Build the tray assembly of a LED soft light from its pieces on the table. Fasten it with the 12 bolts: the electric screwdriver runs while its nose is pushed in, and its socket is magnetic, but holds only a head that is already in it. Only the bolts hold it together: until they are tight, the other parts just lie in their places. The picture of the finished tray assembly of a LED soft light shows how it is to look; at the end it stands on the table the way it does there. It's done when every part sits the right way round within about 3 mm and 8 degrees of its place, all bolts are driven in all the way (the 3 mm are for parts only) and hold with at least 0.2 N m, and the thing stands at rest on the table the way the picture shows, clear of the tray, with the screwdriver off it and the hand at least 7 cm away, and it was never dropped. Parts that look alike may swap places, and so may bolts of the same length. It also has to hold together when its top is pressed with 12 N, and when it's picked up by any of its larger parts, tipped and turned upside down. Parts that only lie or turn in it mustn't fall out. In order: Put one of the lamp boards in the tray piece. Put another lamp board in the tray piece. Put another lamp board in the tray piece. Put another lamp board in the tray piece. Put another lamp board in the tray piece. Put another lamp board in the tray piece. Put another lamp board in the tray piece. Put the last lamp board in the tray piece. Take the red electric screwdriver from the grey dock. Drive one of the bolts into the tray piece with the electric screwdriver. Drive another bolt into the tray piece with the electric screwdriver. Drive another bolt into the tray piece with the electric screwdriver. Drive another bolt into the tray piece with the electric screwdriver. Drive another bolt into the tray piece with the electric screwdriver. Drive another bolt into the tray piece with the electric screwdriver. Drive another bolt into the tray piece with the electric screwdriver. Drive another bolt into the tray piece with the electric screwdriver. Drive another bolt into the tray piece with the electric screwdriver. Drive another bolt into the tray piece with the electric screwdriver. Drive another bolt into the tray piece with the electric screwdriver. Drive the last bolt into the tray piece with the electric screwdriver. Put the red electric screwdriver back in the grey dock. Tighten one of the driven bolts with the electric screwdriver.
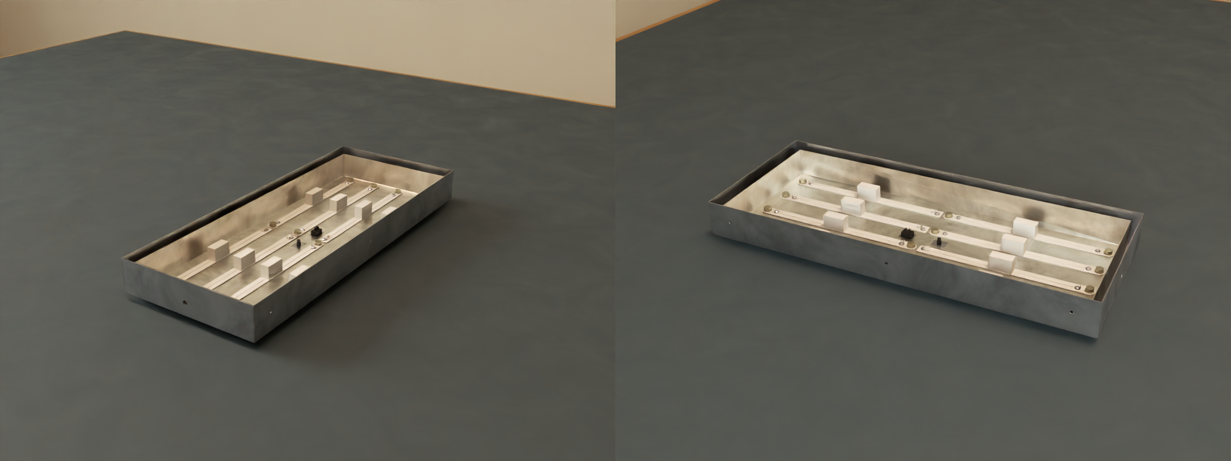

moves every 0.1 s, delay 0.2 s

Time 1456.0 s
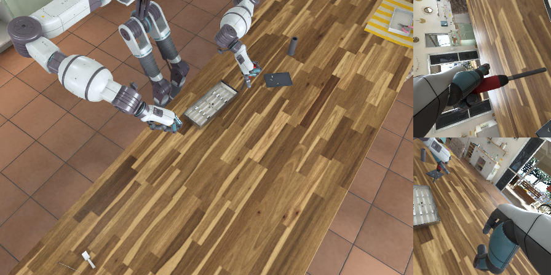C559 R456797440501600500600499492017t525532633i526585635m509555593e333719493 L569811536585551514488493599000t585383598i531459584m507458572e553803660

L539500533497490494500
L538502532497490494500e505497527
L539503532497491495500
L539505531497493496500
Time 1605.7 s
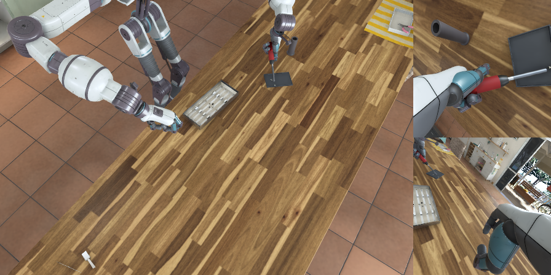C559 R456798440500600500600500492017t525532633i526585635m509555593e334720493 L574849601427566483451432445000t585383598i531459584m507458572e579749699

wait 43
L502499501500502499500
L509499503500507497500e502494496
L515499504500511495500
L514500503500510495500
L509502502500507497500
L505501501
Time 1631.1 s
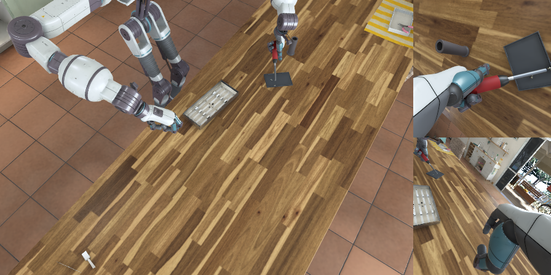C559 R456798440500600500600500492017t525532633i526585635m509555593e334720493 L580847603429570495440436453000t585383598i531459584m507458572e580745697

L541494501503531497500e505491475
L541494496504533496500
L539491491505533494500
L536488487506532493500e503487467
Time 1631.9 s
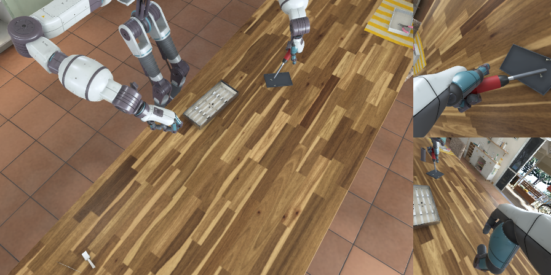C559 R457797440500600500600500492017t525532633i526585635m509555593e334720493 L608840602455572552417444505000t585383598i531459584m507458571e583738677

L507481469506530484500
L501481470505529483500e499481479
L494480472504528481500
L488478475502527480500
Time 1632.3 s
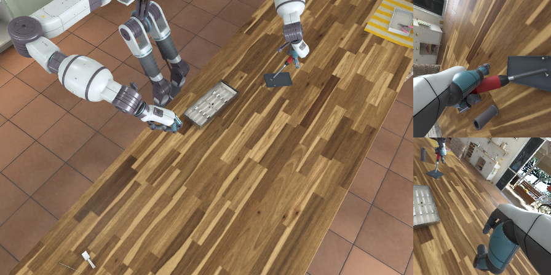C559 R457798440500600500600500492017t525532633i526585635m509555593e334719493 L617832591495571570417458536000t585383598i531459584m507458571e583732665

L481482478501526479500
L478484481500526479500e499485493
L475487487498525478500e500497502
L474489493497524478500e502511512
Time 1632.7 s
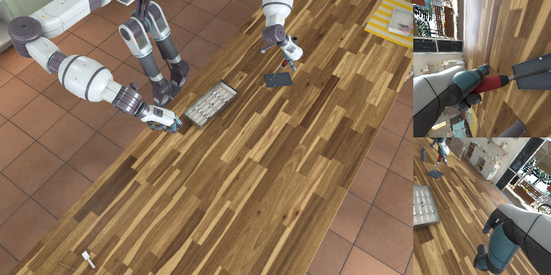C559 R456798440500600500600500492017t525532633i526585635m509555593e334720493 L615824580541562567427478565000t585383598i531459584m507458571e582724660

L473496499496521480500e503524520
L476501502495517484500e502531522
L486504503497510490500e501527519
L496505502e500519512
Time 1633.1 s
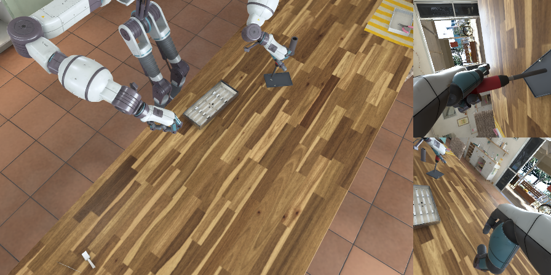C559 R456798440500600500600500492017t525532633i526585635m509555593e334720493 L606819575578545544451500587000t585383598i531459584m507458571e583727663

L501504501
hold
hold
hold
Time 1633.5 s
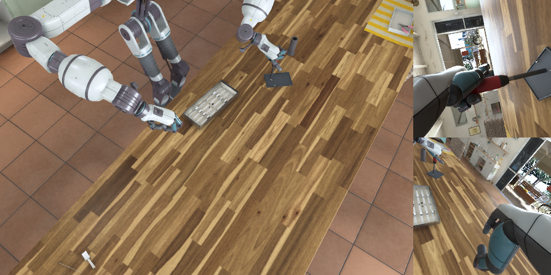C559 R457797441500600500600500492017t525532633i526585635m509555593e333720493 L603820576585539536459507591000t585383598i531459584m507458571e583736668

hold
hold
hold
L499499500499500501500
L499499500
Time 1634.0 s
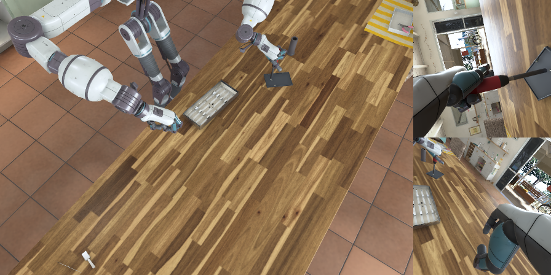C559 R456797441500600500600500492017t525532633i526585635m509555593e334720493 L603820576585539536459506591000t585383598i531459584m507458571e583736668

hold
L500500500500500501500
hold
hold
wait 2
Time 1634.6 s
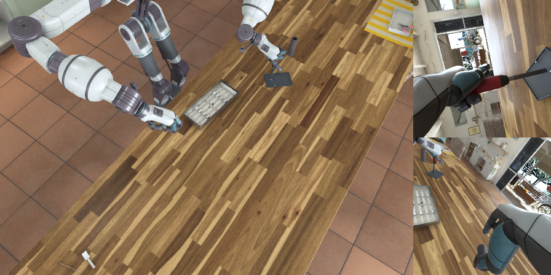C559 R456798440500600500600500492017t525532633i526585635m509555593e334720493 L602821576585540536459506591000t585383598i531459584m507458571e583736668

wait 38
L499500500
L499502499
L499505498
L498507498
L498507499
L499506500
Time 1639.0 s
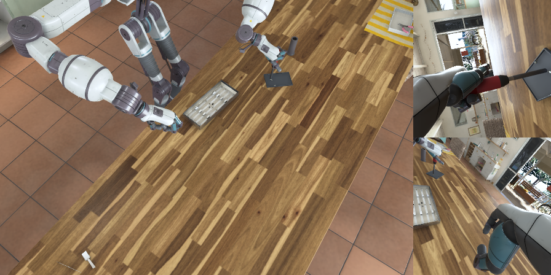C559 R456797440500600500600500492017t525532633i526585635m509555593e334720493 L602822575585540536459506591000t585383598i531459584m507458571e583736668

L501504502
L502502503
L502500503
L501499503
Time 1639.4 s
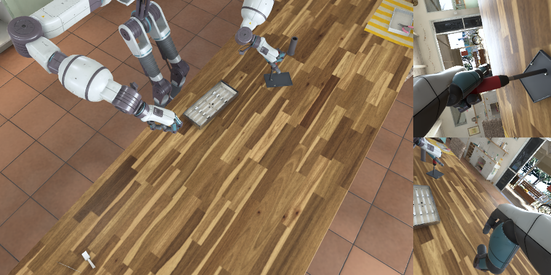C559 R456798440500600500600500492017t525532633i526585635m509555593e334720493 L602824575585540536459506591000t585383598i531459584m507458571e583739667

L501499503
L502499503
L502500503
L501499502
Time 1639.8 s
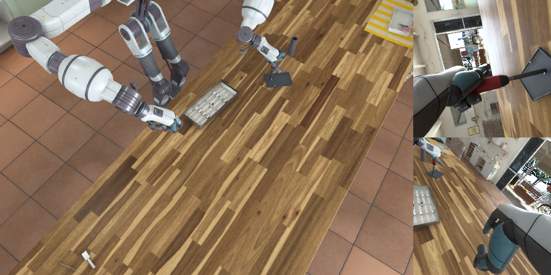C559 R456798440500600500600500492017t525532633i526585635m509555593e334720493 L603825577585540536459506591000t585383598i531459584m507458571e583738669

L500498501
L499495500
L500493499e501494499
L502491500
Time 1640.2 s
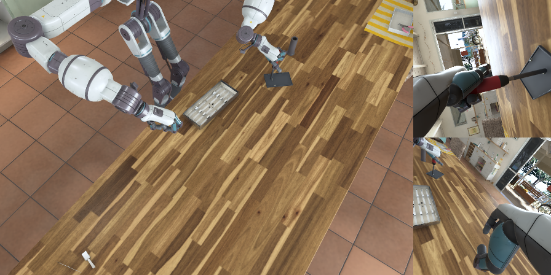C559 R456798440500600500600500492017t525532633i526585635m509555593e334720493 L603824578585540536459506591000t585383598i531459584m507458571e583738670

L504490501
L505490502
L504493501
L502497501
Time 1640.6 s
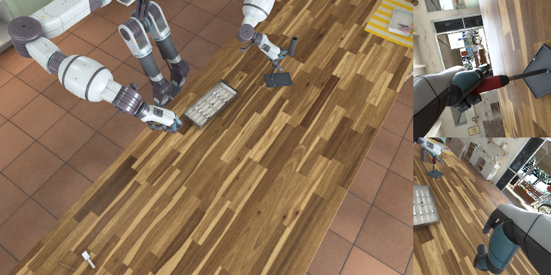C559 R456798440500600500600500492017t525532633i526585635m509555593e334720493 L604821578585539536459506591000t585383598i531459584m507458571e583736671

hold
hold
hold
hold
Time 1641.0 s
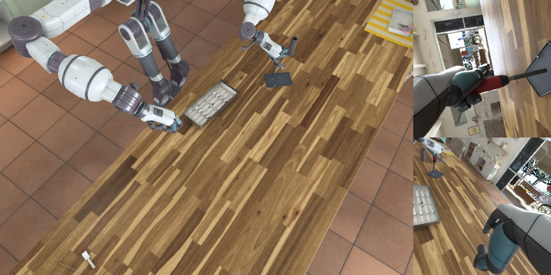C559 R456798440500600500600500492017t525532633i526585635m509555593e333720493 L605820578585540536459506591000t585383598i531459584m507458571e583735672

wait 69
L500499500
L502498500500498502500
L505496500501494505500
L512497502503487511500e499495493
L518500504504480516500
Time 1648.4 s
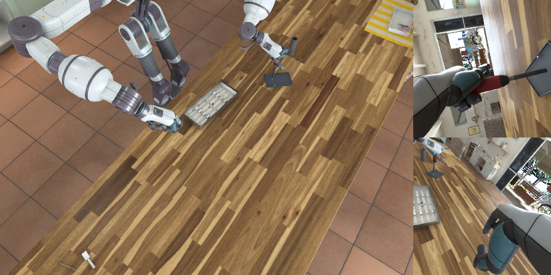C559 R456798440500600500600500492017t525532633i526585635m509555593e334720493 L606820578584540537458506590000t585383598i531459584m507458571e583735672

L520503508503475519500
L518507512502473521500e499506492
L516507517501473520500
L514508520500472520500
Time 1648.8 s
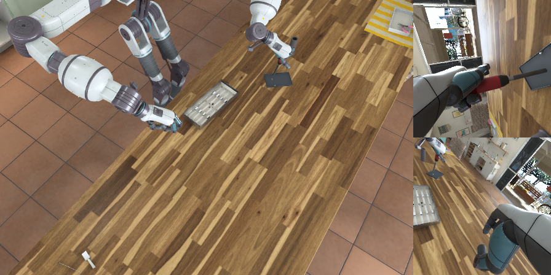C559 R456798440500600500600500492017t525532633i526585635m509555593e334720493 L611820581563552558436491577000t585383598i531459584m507458571e583735669

L509512524498472519500
L505512526497472517500e499511507
L499513529497471516500
L495511529496471515500
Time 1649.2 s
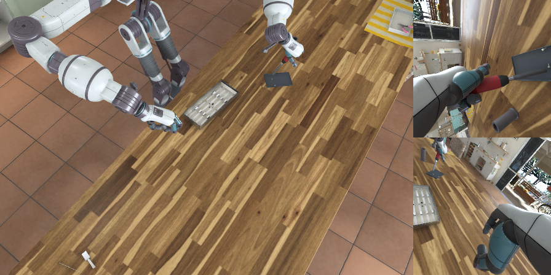C559 R456798440500600500600500492017t525532633i526585635m509555593e334720493 L615825590519563575417470547000t585383598i531459584m507458571e583739668

L489512529495471514500
L486511528495470513500e499513523
L481512526494470512500
L476512525494470511500
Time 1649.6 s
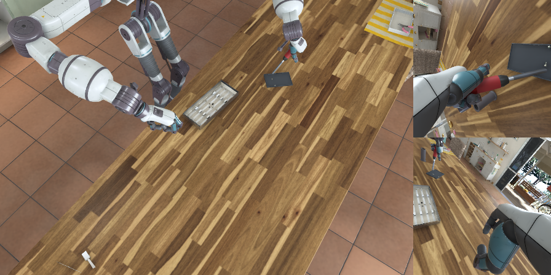C559 R456798440500600500600500492017t525532633i526585635m509555593e334719493 L611831602474566570413452512000t585383598i531459584m507458571e582745674

L471512522494469510500
L468511518494469509500e494514536
L465511513494468508500
L462510510495468508500
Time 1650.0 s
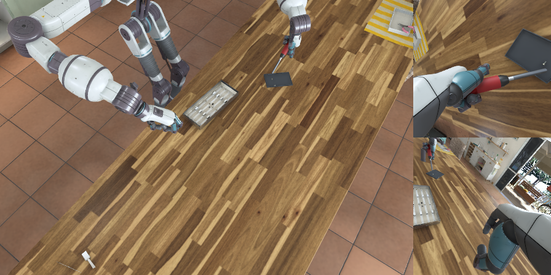C559 R457798440500600500600500492017t525532633i526585635m509555593e334720493 L599836611437564545424439481000t585383598i531459584m507458571e580751687

L460511505495468507500
L459509500496467506500e489509538
L459507495496467505500
L459505491497467505500
